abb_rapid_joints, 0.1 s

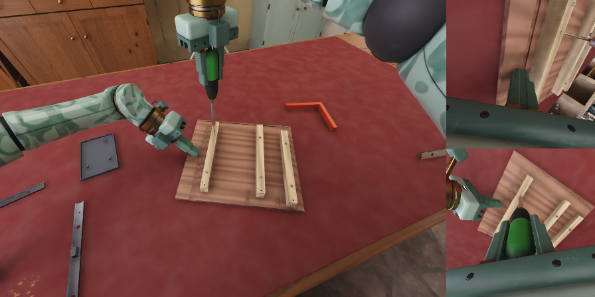R joints 123 5 -94 56 -116 120 -20, 621 -37 977, -1 0 -100, 50 -87 0, 30. L joints 96 27 -95 75 -73 69 -4, 569 26 782, -21 -66 -72, -21 -69 69, 0. Torso joints 178. Base. Head -8 50. Camera 218 -10 1205, 64 -9 -77, -13 -99 0
T_ROB_R: MoveAbsJ [123.0,5.3,-93.8,56.5,-116.2,120.4,-19.6], vmax, fine, tool0;
T_ROB_R: g_MoveTo 30.0;
T_ROB_L: MoveAbsJ [95.5,27.1,-95.1,75.3,-72.8,69.3,-3.9], vmax, fine, tool0;
T_ROB_L: g_MoveTo 0.0;
Set_torso [178.5];
Set_base [0.0,0.0,0.0];
Set_head [-7.6,50.1];

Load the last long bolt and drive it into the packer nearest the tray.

T_ROB_R: MoveAbsJ [122.9,5.3,-93.7,56.6,-116.2,120.4,-19.5], vmax, fine, tool0;
T_ROB_R: g_MoveTo 20.3;
T_ROB_L: MoveAbsJ [95.3,26.9,-95.3,75.2,-73.0,69.1,-3.8], vmax, fine, tool0;
Set_head [-7.5,50.1];
